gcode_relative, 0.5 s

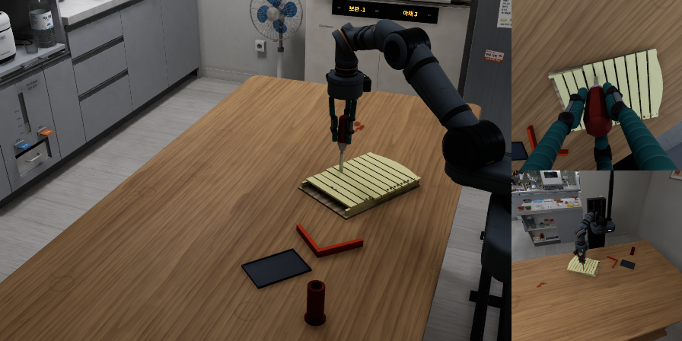R 585 -326 153, 0 -2 -100, -4 -100 2, 32. Base. Camera 192 1249 945, 34 -80 -49, -92 -39 -2

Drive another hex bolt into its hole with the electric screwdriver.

G91 G1 X0.1 Y-0.2 Z6.2 A0.0 B0.0 C0.0 S19.8
